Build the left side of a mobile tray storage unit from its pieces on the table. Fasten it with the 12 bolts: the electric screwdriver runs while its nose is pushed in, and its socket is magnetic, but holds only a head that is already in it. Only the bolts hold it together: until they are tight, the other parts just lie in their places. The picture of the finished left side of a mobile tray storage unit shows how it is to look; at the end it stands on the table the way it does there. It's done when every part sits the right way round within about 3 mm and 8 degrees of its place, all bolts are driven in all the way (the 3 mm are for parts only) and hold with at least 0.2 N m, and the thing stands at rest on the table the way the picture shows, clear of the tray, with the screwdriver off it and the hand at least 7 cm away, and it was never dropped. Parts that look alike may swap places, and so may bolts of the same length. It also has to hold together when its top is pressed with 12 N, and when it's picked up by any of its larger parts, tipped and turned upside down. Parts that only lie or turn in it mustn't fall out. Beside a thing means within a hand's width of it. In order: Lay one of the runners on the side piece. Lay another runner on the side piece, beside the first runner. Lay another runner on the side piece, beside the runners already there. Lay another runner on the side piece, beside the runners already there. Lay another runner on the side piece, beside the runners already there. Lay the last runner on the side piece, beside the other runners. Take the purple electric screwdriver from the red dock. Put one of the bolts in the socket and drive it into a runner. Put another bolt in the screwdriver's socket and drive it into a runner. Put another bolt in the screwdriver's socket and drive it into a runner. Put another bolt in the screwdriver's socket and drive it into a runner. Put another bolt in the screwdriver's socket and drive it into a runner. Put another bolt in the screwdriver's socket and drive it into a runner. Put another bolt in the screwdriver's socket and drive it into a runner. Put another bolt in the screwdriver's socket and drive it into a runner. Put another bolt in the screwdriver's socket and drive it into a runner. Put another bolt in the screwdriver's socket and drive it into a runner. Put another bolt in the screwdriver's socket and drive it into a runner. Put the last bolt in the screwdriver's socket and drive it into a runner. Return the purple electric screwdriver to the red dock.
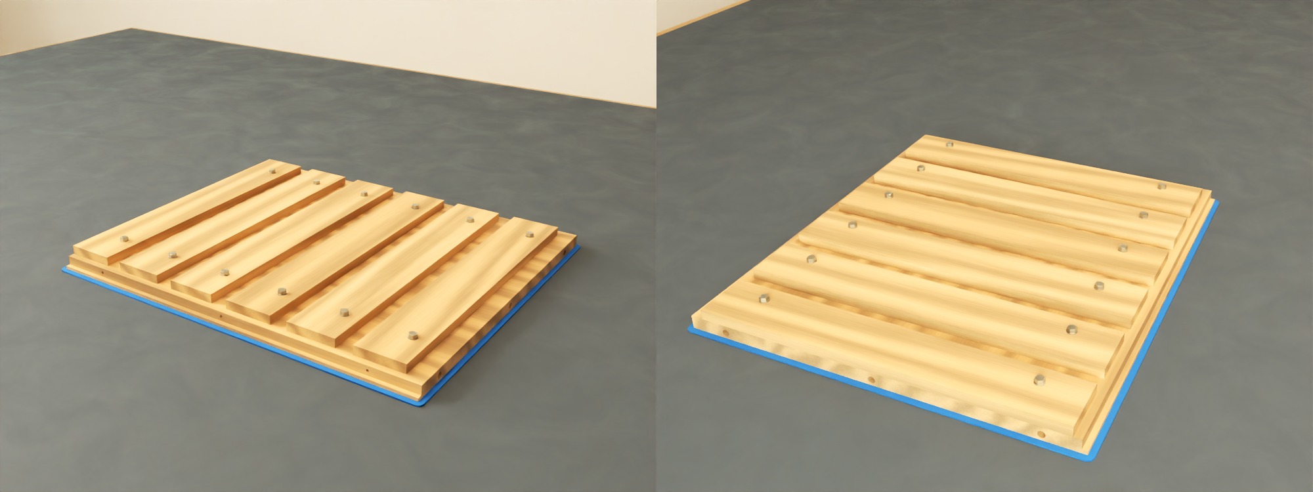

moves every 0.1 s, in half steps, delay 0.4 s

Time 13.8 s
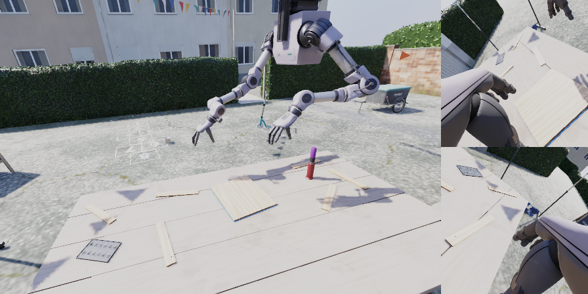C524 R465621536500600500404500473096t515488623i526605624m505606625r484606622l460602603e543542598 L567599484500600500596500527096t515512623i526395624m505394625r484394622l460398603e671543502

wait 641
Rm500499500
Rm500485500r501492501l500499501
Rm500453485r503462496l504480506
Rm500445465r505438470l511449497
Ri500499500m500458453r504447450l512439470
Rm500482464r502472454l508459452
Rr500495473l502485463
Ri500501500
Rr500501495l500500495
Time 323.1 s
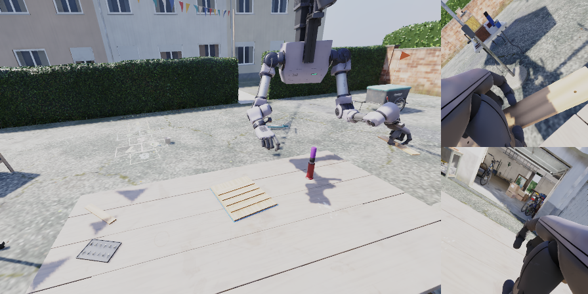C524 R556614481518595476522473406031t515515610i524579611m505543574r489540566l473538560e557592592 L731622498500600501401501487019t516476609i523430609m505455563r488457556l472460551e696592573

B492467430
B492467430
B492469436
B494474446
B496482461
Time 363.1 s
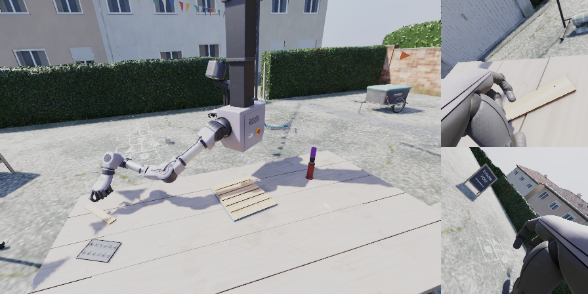C524 R471645744469585542416455530031t515515610i524579611m505543574r489540566l473538560e552657667 L329671468500600500538500592030t516484608i524422610m505456574r489460566l473462560e419639478

L490538467
L493532478
L497524489
L499516496
hold
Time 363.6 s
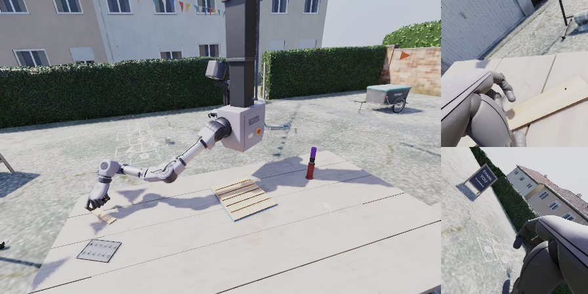C524 R471645744469585542416455531031t515515610i524579611m505543574r489540566l473538560e552657667 L326680458500600500538500592030t516484608i524422610m505456574r489460566l473462560e419639479

hold
hold
hold
hold
hold
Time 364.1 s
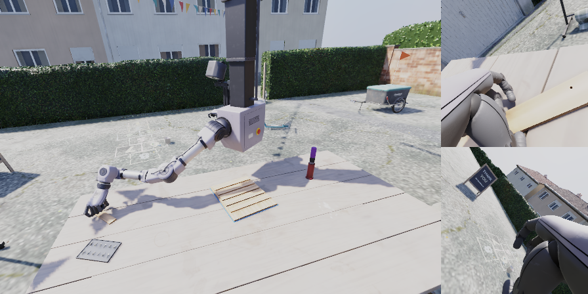C524 R471645744469585542416455531031t515515610i524579611m505543574r489540566l473538560e552657667 L326684457500600500538500592030t516484608i524422610m505456574r489460566l473462560e419640480

L500504500
L499506498
L500508498
L500506500
L500508500
L500508500
L500508500
L500510500
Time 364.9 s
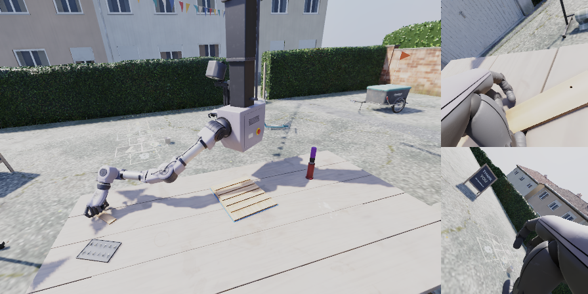C524 R471645744469585542416455531031t515515610i524579611m505543574r489540566l473538560e552657667 L326685456500600500538500592030t516484608i524422610m505456574r489460566l473462560e419641480

L502500500
hold
hold
hold
hold
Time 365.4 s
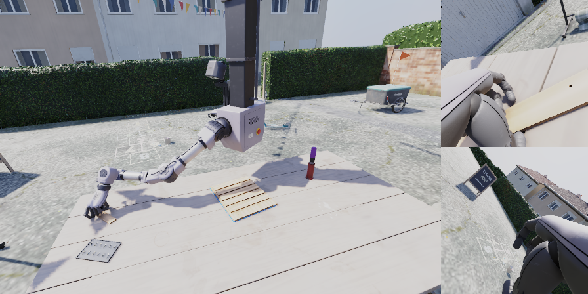C524 R471645744469585542416455530031t515515610i524579611m505543574r489540566l473538560e552657667 L326685456499600500538500592030t515485608i524422610m505456574r489460566l473462560e419641481

hold
Li500501500
L500502500t500496500i500505499m500500499r500500499l500500499
Lt500491499i499509498m500500497r500500497l500500497
Lt501485497i499514496
Lt501483496i499515495m500500497r500500497l500500497
L500500500m500500497r500500497l500500498
Lt502485496i499514495m500500497r500500497l500500498
Lm500500497r500500497l500500498
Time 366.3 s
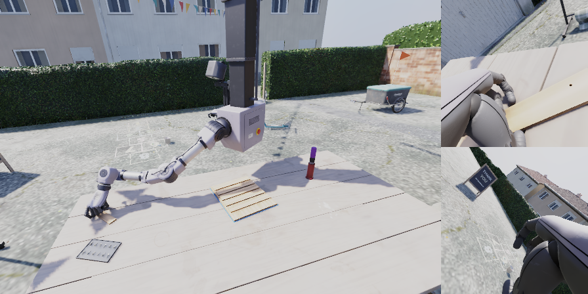C524 R471645744469585542416455531031t515515610i524579611m505543574r489540566l473538560e552657667 L326686456500600500538500592020t515478607i523430608m505456572r489460564l473462557e419641481

L500498500t502485495i499515494m500500497r500500497l500499498
L500494498m500500497l500499498
L500488498m500500497r500499497l500499498
L500482500m500500497l500499498
L500474500
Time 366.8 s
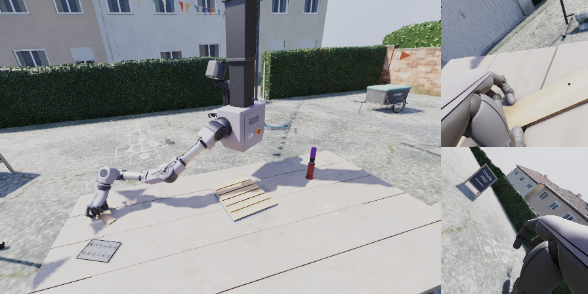C524 R471645744469585542416455531031t515515610i524579611m505543574r489540566l473538560e552657667 L326686456500600500538500592019t515477608i523430609m505456568r489460560l473462554e419641481

L498464500m500499498r500499499l500499499
L498456500l500499499
L498450500r500498499
L500456500
L500458500
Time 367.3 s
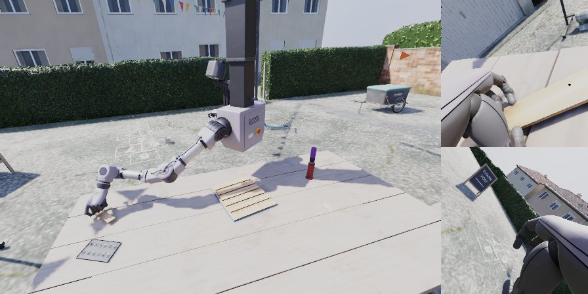C524 R471645744469585542416455530031t515515610i524579611m505543574r489540566l473538560e552657667 L326680456500600500538500592019t515476608i523430609m505456563r488459557l472461551e419639478

L502472500
L500486502
hold
L500500500
hold
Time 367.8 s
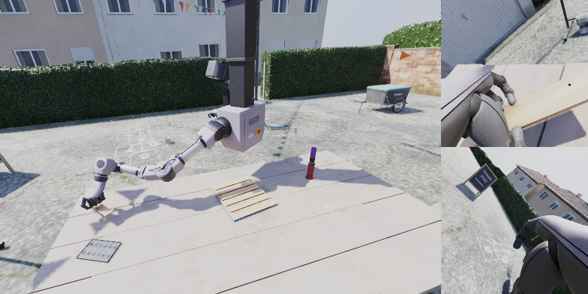C524 R471645744469585542416455531031t515515610i524579611m505543574r489540566l473538560e552657667 L326670456499600500538500592019t515476608i523430609m505455563r488457556l472460551e418634476

hold
hold
hold
hold
hold
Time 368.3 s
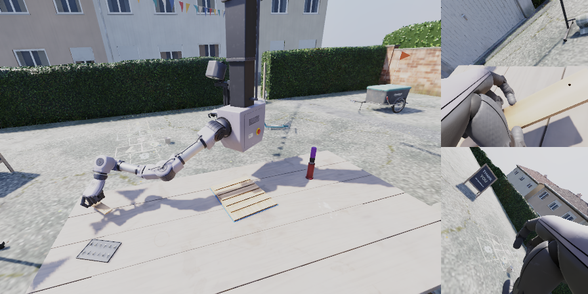C524 R471645744469585542416455531031t515515610i524579611m505543574r489540566l473538560e552657667 L326669456500600500538500592019t515476608i523430609m505455563r488457556l472460551e418634476

hold
hold
hold
hold
hold
hold
hold
hold
Lt503485495
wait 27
L498500508500504498500
L497504520503508497500
L496508540505516495500
L495512561506526491500
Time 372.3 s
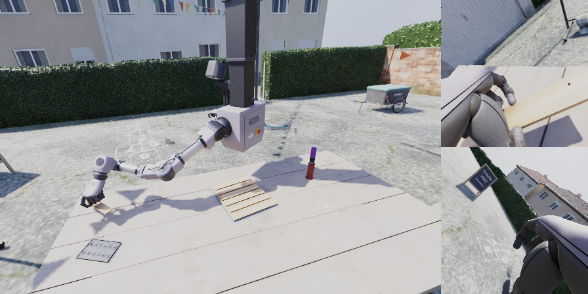C524 R471645744469585542416455531031t515515610i524579611m505543574r489540566l473538560e552657667 L326669456500600500538500592019t515476609i523430609m505455563r488457556l472460551e418634476

L495514579509534490500
L493514595511540488500
L493510603511544488500
L495506606509546488500
L497500606509546490500
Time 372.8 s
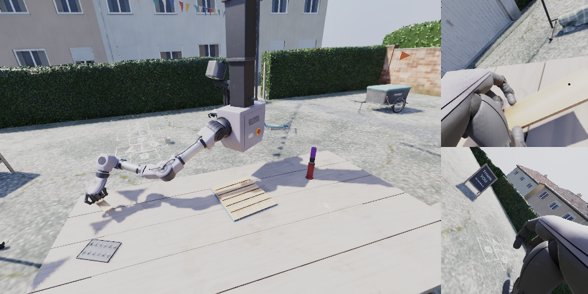C524 R471645744469585542416455531031t515515610i524579611m505543574r489540566l473538560e552657667 L325672471507600504557492582019t515477609i523430609m505455563r488457556l472460551e417637479

L498494609510548494500
L500490611509550496500
L502488610507550496500
L503484606507548498500
L505480606506550499500
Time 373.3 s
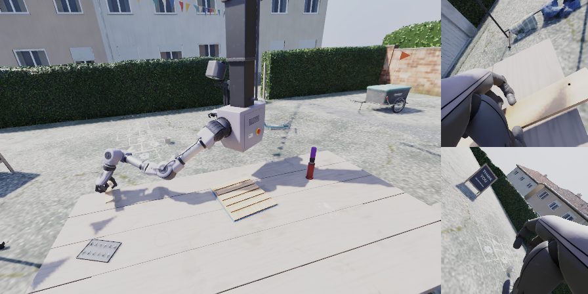C524 R471645744469585542416455531031t515515610i524579611m505543574r489540566l473538560e552657667 L325672499518598506584481550019t515477609i523430609m505455563r488457556l472460551e415642490

L507476605506550501500
L511470606505550503500
L514468604505550505500
L515466600504550507500
L522474596505552505500
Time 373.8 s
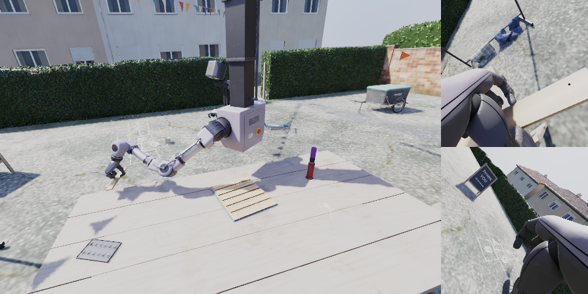C524 R471645744469585542416455531031t515515610i524579611m505543574r489540566l473538560e552657667 L327667526521598502597479508019t515477609i523430609m505455563r488457556l472460551e413646503

L529488592503552503500
L540504590502554500500
L548518590502556499500
L555528588503556497500
L558532584503556497500
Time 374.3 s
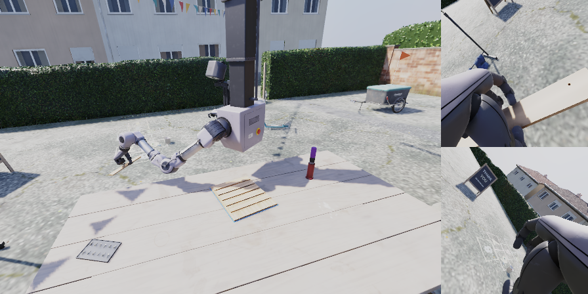C524 R471645744469585542416455531031t515515610i524579611m505543574r489540566l473538560e552657667 L332661549516599497593484467019t515477609i523430609m505455563r488457556l472460551e413648516

L560532585502558499500
L560528585504558501500
L564524586508560502500
L568522585510560502500
L569518581512558503500
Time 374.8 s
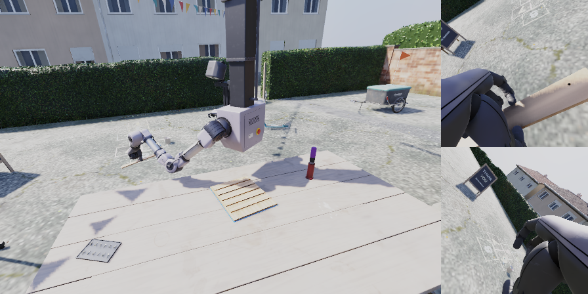C524 R471645744469585542416455531031t515515610i524579611m505543574r489540566l473538560e552657667 L348668573513599490561484422019t515477609i523430609m505455563r488457556l472460551e418654526

L569514579513556505500
L564510573513554507500
L557508563511546507500
L541506549509534504500
L529502534508524502500
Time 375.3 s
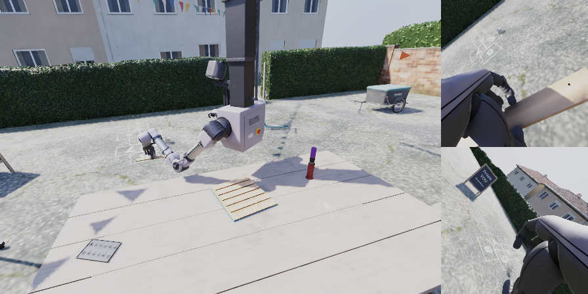C524 R471645744469585542416455531031t515515610i524579611m505543574r489540566l473538560e552657667 L366673595504600494513494401019t515477609i523430609m505455563r488457556l472460551e426659538

L515500516506512501500
L505500505
hold
L500500500500500498500
hold
